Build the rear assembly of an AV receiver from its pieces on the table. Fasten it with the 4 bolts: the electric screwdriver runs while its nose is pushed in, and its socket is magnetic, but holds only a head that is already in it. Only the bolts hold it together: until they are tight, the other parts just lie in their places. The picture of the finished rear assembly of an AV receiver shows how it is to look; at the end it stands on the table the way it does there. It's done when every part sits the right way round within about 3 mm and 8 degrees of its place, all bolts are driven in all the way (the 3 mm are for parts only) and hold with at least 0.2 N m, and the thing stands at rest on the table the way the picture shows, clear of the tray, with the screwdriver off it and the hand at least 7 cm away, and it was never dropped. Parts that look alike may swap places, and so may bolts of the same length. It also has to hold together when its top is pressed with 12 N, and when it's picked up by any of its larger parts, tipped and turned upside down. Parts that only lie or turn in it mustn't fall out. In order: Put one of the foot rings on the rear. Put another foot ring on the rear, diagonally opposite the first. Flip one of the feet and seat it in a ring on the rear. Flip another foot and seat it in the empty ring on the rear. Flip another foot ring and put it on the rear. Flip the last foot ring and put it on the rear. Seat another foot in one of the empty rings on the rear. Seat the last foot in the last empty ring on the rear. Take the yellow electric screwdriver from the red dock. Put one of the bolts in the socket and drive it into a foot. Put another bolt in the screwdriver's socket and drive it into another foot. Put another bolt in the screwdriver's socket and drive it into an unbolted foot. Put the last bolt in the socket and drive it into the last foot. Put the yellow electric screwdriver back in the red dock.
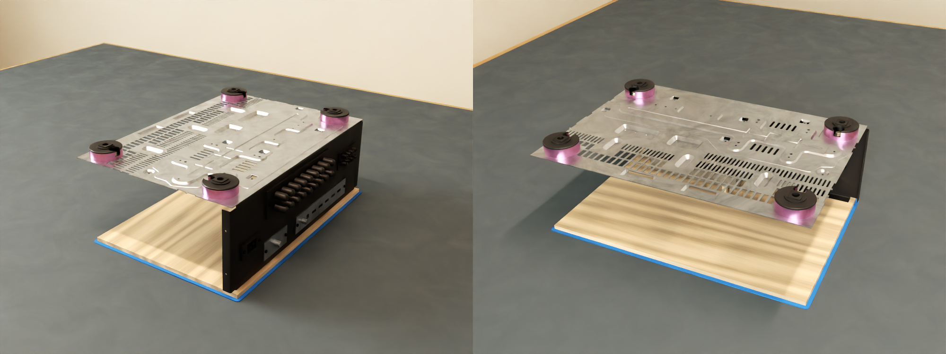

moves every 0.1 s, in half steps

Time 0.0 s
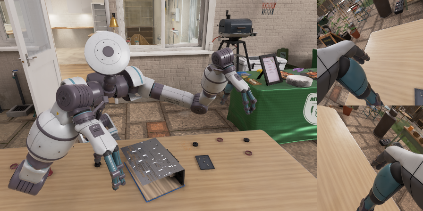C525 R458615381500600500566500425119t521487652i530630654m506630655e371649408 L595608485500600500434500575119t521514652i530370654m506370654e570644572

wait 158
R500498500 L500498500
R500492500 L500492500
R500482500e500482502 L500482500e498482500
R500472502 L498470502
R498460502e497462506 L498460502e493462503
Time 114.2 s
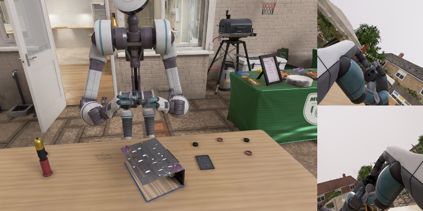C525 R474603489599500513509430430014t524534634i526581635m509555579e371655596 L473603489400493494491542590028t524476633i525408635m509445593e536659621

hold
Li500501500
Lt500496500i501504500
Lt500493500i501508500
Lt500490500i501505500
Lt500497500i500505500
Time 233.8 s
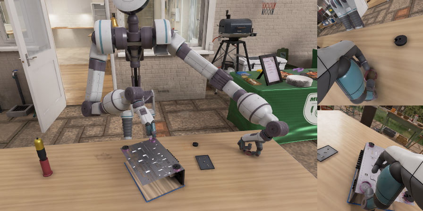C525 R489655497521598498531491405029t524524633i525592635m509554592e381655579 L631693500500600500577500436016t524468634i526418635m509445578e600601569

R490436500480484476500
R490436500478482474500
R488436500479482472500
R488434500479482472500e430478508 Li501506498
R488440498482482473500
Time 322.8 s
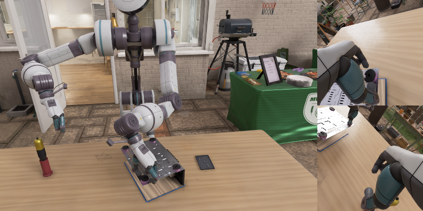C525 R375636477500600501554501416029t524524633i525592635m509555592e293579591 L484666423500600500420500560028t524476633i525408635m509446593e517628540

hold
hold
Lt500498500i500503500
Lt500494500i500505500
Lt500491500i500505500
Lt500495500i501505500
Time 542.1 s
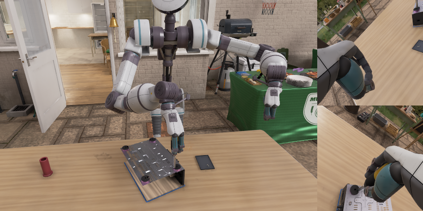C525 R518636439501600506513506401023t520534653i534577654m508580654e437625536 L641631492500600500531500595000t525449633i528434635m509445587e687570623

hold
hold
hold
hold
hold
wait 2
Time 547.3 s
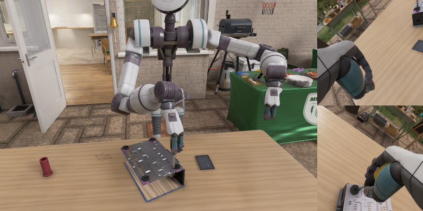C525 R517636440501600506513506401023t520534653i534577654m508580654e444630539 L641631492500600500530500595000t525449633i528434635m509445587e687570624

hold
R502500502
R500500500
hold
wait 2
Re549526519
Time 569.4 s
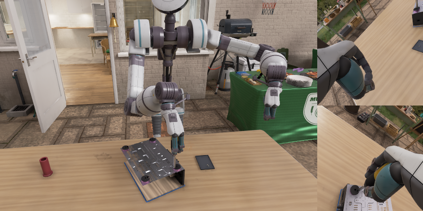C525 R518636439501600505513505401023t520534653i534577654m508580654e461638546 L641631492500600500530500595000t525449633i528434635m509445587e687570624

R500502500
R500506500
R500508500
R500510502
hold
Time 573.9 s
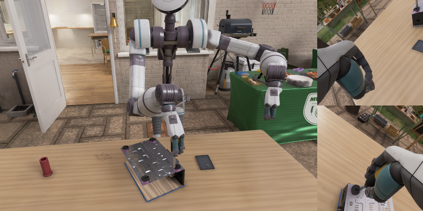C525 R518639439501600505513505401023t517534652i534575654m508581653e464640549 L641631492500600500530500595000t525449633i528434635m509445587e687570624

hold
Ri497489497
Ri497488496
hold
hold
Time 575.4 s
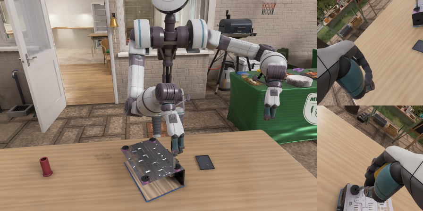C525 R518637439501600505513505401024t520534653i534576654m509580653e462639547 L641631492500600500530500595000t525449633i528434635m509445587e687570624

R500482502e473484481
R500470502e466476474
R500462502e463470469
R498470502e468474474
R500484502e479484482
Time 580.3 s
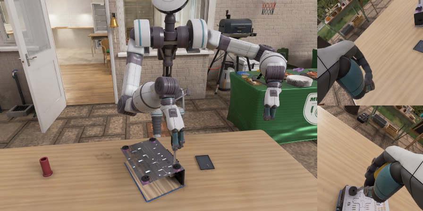C525 R518631439501600506513505401024t521534653i534577654m509580653e452632540 L640632491500600500527500596000t525449633i528434635m509445587e687571623

L474518497500478502500
L466524496500470502500
L460530495500464500500
L456532494500462500500
L456532494500460500500
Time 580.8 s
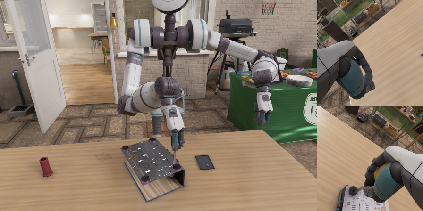C525 R518631439501600506513506401024t521534653i534577654m509580653e452632540 L632638491498600500502500600000t525449633i528434635m509445587e684580620

L456532494500460500500
L456534494500460500500
L456534494500460500500
L456532494500460500500
L455530492500460500500
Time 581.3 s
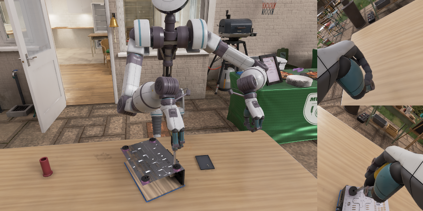C525 R518631439501600506513505401024t521534653i534577654m509580653e452632540 L620646489496600499465499594000t525449633i528434635m509445587e676597613

L455530492500462500500
L454532494500462500500e448566458
L456534494500460500500
L456532494500460498500i500499500m500500501
L454532494500460498500t500502500i500498500m500500503
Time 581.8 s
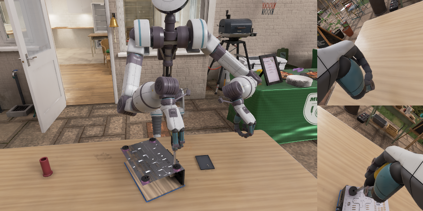C525 R518631439501600506513505401024t521534653i534577654m509580653e452632540 L610654487496600497435499576000t525449633i528434635m509445587e663614604

L452532494500460498500t499504500i499496500
Ri498488496 L455532492498460500500t500502501i500499501m499500505
L457532492498460500500t500503501i500497501m499500503
L456534494500462500500t500502500e430546459
L454534494500462498500m500500501
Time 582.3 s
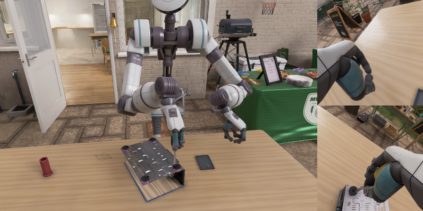C525 R518631439501600506513505401024t521534653i534577654m509580653e452632540 L600662485496600495415499553000t524453634i528430636m508445592e645628595

L456532494500460498500
L454534496500460500500t500501500i499499500
L454534494500460500500e449512453
L448522487498472502500e503458423
L454508482498484502500e552406402
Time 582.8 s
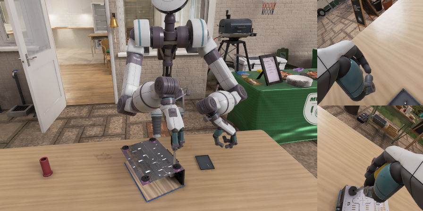C525 R518630439501600505513505401024t521534653i534577654m509580653e452632540 L586669482497600491402499522000t524455633i527429636m508446593e633632583

L481508495500488500500e574378401
L509514508504486499500e566386422
Rt503532488 L512514510504484501500e535430453
L499510504504486503500
L486508502504488503500e487496479
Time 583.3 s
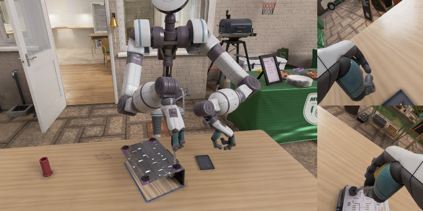C525 R518631440501600506513505401024t521534653i534577654m509580653e452632540 L586672483499600492401499510000t524455633i527429636m508446593e643613567

L474516497502480502500e481484460
L464526496500470500500e473466436
L459530493500462500500e462460426
L457532492500460500500t500501500e455468431
L457532492500460500500e450478440
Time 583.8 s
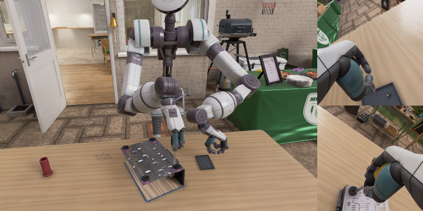C525 R518631439501600506513506401024t521534653i534577654m509580653e452632540 L578678482500600491401499485000t524455633i527429636m508446593e636606553

L456530494500460500500e446490450
L457528492500460500500e443498457
L459532491500464502500i500499500
L473524493500476502500
L488512498
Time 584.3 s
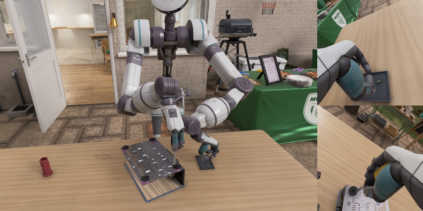C525 R518631439501600506513506401024t521534653i534577654m509580653e452632540 L568686480503600491411498455000t524455633i527428636m508446593e622608545

L500498498e499494496
hold
hold
hold
hold
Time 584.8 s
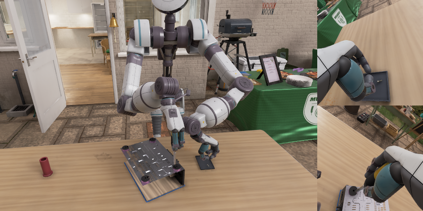C525 R518631439501600506513506401024t521534653i534577654m509580653e452632540 L568686480503600491411498455000t524455633i527428636m508446593e622607544

hold
hold
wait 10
Rt504532488
hold
hold
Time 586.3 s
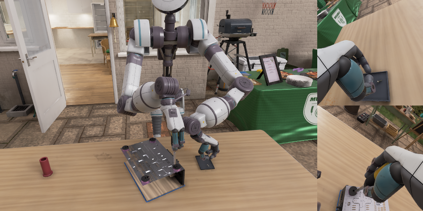C525 R518631439501600506513505401024t521534653i534577654m509580653e452632540 L568686480503600490411498455000t524455633i527428636m508446593e622607544

hold
hold
hold
hold
Rt503532488
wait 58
Rt502532488
hold
hold
hold
hold
hold
hold
hold
hold
hold
hold
Rt503532488
hold
hold
hold
hold
hold
hold
hold
hold
hold
hold
hold
hold
hold
hold
hold
hold
hold
hold
hold
hold
hold
hold
hold
hold
hold
hold
hold
hold
hold
hold
hold
hold
hold
L498502498
L497504493500500498500
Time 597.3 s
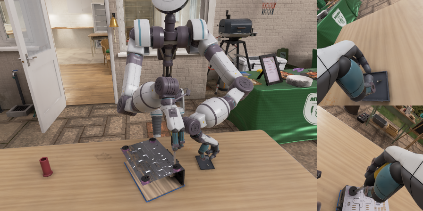C525 R518631439501600506513505401024t521534653i534577654m509580653e452632540 L568686479503600490411498455000t524455633i527428636m508446593e622607544

L496510487
L495516481501502496500
L496524479
L495526481501500496500
L497522485
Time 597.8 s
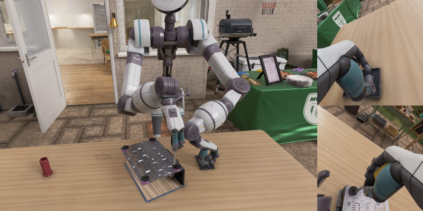C525 R518631439501600506513506401024t521534653i534577654m509580653e452632540 L567692475506599492411501455000t524455633i527428636m508446593e617608542

L497516491498500498500
L501508496
L498506500
hold
hold
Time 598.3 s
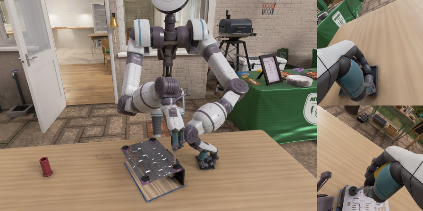C525 R518631439501600506513505401024t521534653i534577654m509580653e452632540 L566694474506599491410501456000t524455633i527428636m508446593e614609541

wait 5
L500502502
L500504502
L500506500
L500506500
Li500499500
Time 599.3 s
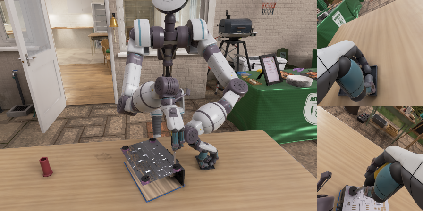C525 R518631440501600506513505401024t521534653i534577654m509580653e452632540 L566694474506599491410502455000t524455633i527428635m508446593e614609541

Lt500499500i500501500
Lt500497499i500502499m500500499
Lt501495498i501504498m500501496
L502502500t501495498i501504498
L500502500m500500496
Li500503499m500500496
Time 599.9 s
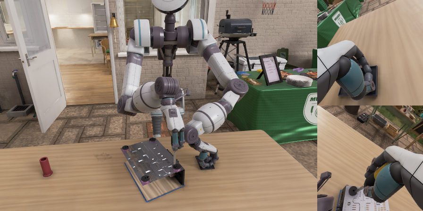C525 R518631440501600506513506401024t521534653i534577654m509580653e452632540 L567694474506599491410502455000t525450631i528432633m508446589e614609542

R500498500 L500500500500500500500t500499500i500502500m500500496
Lt500499500i500502500m500500496
Lt500498500i500502500m500500496
Lt500497499i500503499m500500496
Lm500500496
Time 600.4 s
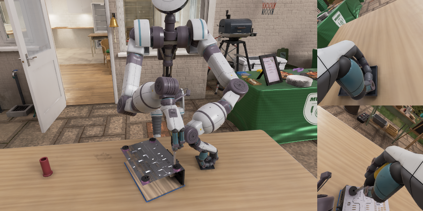C525 R518631440501600506513505401024t521534653i534577654m509580653e452632540 L567694474507599491410502455000t525450632i528433634m508446582e614609541

Lm500499497
Lt500499500i500501500m500499499
L500502500m500499502
L500504500m500500503
Lm500500503
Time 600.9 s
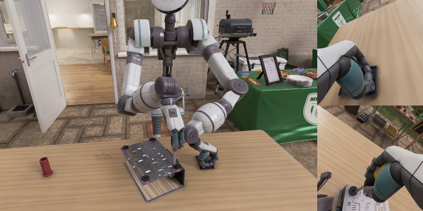C525 R518631440501600506513505401024t521534653i534577654m509580653e452632540 L567694474507599491411502455000t524450632i528433634m508445581e614609542

hold
Lm500500502
Rt504533488 L500506500
hold
hold
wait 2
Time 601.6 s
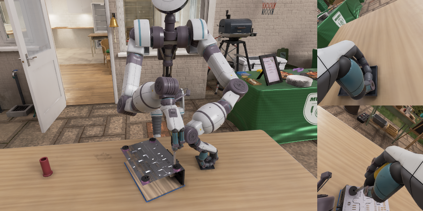C525 R518631440501600506513505401024t521534653i534577654m509580653e452632540 L567694474507599491411502455000t524450632i528433634m508445584e614609541

Le489542529
L500504500
L501502504i500502500
L502498500i500501500e507494497
L502490500e510484492
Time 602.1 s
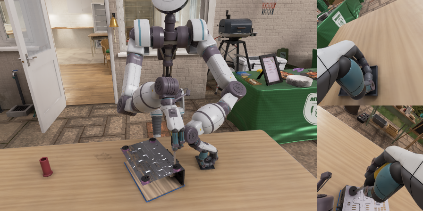C525 R518631440501600506513505401024t521534653i534577654m509580653e452632540 L567694474507599491410502456000t524450632i528434634m508445584e613614545

L500482500t500498499e512478488
L500480500
L498486500i500502499e506484491
L500492500
hold
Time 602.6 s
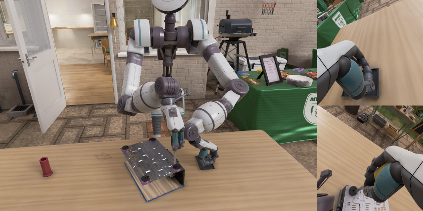C525 R518631439501600506513505401024t521534653i534577654m509580653e452632540 L567690474507599491410502456000t524450632i528434634m508445584e615610542

Rt503533488 L500500502
hold
hold
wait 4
Rm499484493
hold
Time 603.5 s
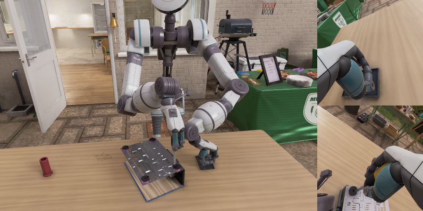C525 R518631439501600506513505401024t521534653i534577654m509580653e452632540 L567690474506599491410502455000t524450632i528434634m508445584e615610542

hold
hold
hold
hold
hold
hold
hold
hold
hold
hold
hold
hold
hold
hold
hold
hold
hold
Rt502532488
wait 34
Lt501498500
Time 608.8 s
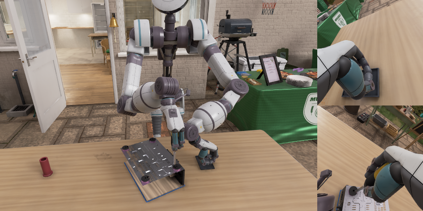C525 R518631439501600506513505401023t521534652i534577654m508580653e452632540 L567690474506599491410502455000t524450632i528434634m508445584e615610542

hold
hold
hold
hold
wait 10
L500498500500504500500
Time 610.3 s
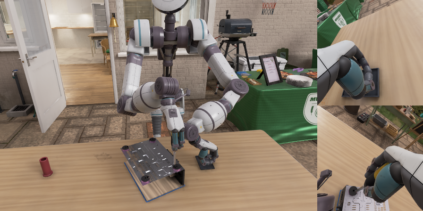C525 R518631439501600506513505401023t521534652i534577654m508580653e452632540 L567690474506599491410502455000t525449633i528434634m508445584e615610542

L500496502500508500500
L502492502500518500500
Rm500484494 L502488502502526500500
L502486502502532500500t500498499
L499484504502536502500e535474500
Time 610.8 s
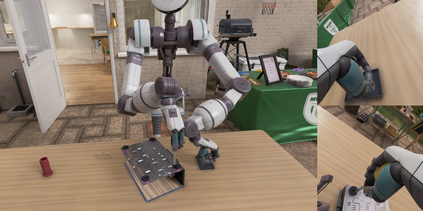C525 R518631439501600506513505401024t521534652i534577654m509580654e452632540 L567688474505599491404502471000t525449633i528434634m508445584e619607543

L501484506502540502500
L503484505502540500500
L501484506502540500500
L501484506502540500500e538470503
L501484504502540502500
